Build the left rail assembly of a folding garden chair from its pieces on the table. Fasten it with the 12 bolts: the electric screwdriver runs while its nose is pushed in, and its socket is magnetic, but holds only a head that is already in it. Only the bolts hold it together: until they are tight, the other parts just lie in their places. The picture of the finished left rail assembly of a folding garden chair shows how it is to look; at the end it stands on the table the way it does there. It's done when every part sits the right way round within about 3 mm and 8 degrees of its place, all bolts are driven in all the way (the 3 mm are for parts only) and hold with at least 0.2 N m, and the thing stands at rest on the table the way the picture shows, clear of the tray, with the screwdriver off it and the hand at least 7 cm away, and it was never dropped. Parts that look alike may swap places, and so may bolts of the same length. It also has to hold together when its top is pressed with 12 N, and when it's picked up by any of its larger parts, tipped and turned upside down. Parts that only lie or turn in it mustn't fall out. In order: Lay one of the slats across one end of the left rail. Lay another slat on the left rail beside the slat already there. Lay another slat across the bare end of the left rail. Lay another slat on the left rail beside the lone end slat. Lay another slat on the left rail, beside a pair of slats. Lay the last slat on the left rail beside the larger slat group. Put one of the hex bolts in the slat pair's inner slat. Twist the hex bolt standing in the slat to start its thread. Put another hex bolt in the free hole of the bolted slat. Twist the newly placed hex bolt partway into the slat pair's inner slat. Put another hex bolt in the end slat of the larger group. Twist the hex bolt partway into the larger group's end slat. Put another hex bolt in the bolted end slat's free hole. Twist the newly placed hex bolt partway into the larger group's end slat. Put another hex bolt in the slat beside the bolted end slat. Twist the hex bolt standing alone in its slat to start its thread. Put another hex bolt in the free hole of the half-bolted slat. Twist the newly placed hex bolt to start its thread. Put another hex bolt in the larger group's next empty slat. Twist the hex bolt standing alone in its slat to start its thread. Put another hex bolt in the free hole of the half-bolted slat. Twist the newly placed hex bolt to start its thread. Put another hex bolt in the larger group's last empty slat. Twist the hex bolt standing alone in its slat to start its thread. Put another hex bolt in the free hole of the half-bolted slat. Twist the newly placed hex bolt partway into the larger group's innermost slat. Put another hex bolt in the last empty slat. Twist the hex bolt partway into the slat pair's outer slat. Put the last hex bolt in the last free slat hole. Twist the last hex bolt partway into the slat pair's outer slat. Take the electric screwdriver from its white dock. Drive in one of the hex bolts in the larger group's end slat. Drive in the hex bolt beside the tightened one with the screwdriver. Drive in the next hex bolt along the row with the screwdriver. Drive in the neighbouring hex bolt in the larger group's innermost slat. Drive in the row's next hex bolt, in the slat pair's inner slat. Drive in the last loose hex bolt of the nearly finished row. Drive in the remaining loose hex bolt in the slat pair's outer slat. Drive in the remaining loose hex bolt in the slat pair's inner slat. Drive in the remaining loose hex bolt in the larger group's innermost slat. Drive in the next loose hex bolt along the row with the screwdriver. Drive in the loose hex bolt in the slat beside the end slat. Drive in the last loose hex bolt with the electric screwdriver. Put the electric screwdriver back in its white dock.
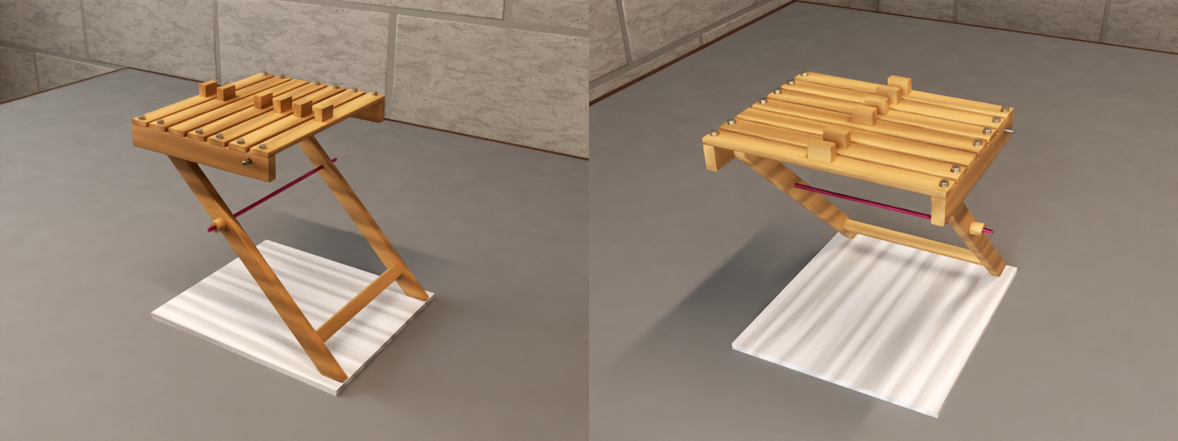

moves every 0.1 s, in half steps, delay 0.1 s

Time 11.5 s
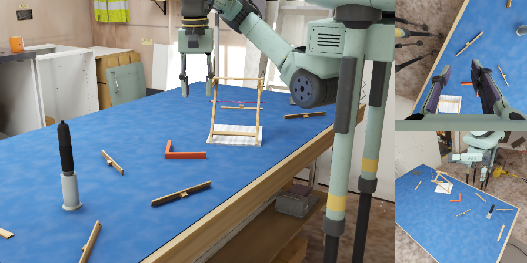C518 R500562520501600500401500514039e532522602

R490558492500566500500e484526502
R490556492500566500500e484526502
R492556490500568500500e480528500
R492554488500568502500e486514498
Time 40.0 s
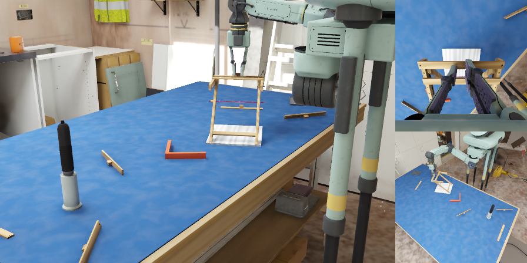C518 R538576661500600500599500483018e614531615

hold
hold
R500498500
R500496500
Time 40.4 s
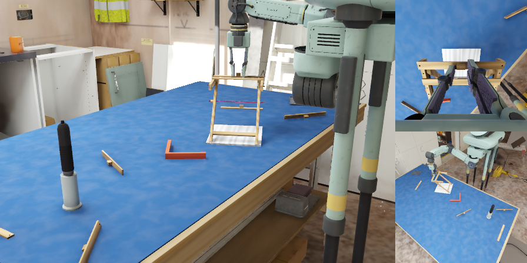C518 R538577661500600500599500483027e615531615

R500492500
R500488500
R500484500
R498482500
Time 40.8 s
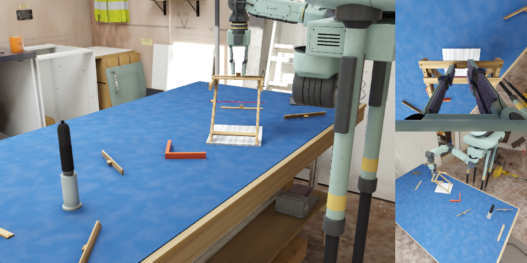C518 R538575661500600500599500483027e614530615

R498482498
R500486500
R502492502
hold
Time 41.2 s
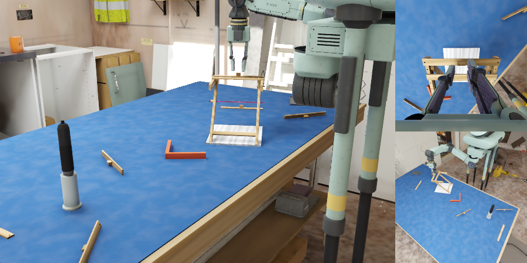C518 R538571661500600500599500483027e613528614

hold
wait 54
R496498496
R490496492500502500506
R474496480500506500500
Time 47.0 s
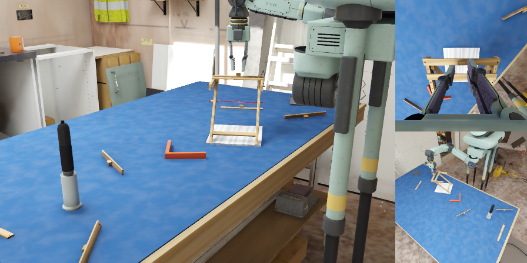C518 R538571661500600500599500483027e613528614

R456496468500510500500
R440496454500512498500
R432496444500514498500
R428498436500516500500e458496512
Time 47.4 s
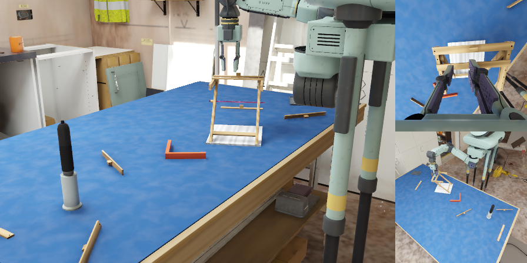C518 R528570653501600500597499476033e609526615

R424500432498518502500e454514520
R422502432498518502500
R422502434500518500500
R420500434500518500500e436496510
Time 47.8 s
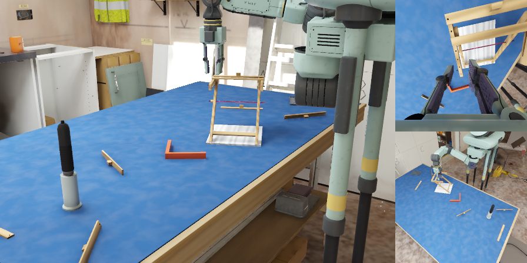C518 R510570638501600500592499462033e596525618

R420498436500516500500e432516518
R422506438498516502500
R424516436500518502500
R428530438500516500500
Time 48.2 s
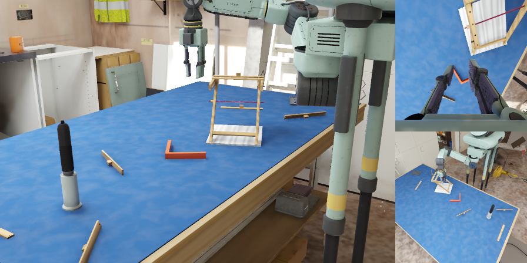C518 R495571626501600499588499452033e585526620

R428540438500516500500
R430546442500516500500
R428548442500514502500e428530502
R428548440500514502500e426550508
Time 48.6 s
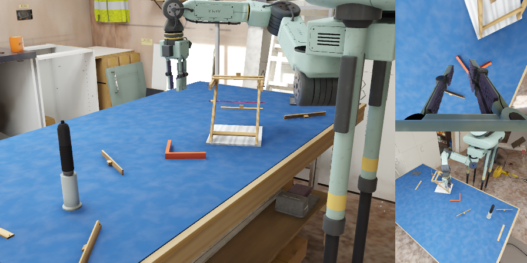C518 R478581612501600500581499441033e567528620

R430550440498516502500
R430550440500516502500
R432552440500516502500
R430552440500516502500
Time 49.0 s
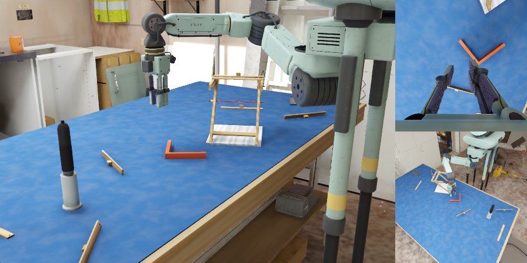C518 R463591599501600499573499432033e551535619

R432554444500516500500
R432552444500514500500
R430550444500514502500
R428548442500516502500
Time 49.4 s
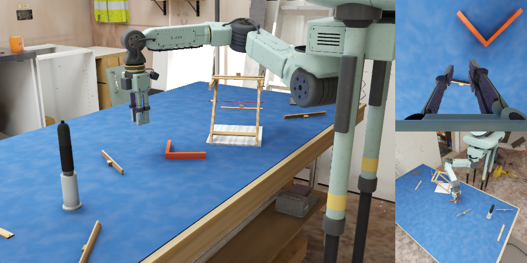C518 R448602587501600499565499424033e534539612

R430548442500516502500
R430548440500514502500
R432548444500514502500
R440542450502514502500
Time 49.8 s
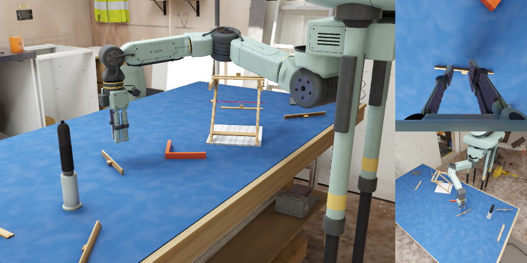C518 R435611576501600499558498418033e523544605

R448538456502512502500
R462528468500508502500
R476518480500506502500
R488508490
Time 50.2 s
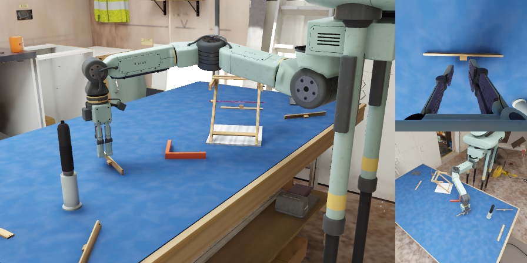C518 R425619568501600499550499414033e511550594

hold
hold
hold
hold
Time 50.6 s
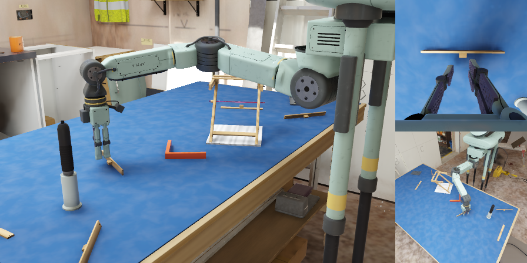C518 R425619567500600500550500413033e510550594

hold
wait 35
R500502498e500492496
R502506496e500484494
R502510496e500480494
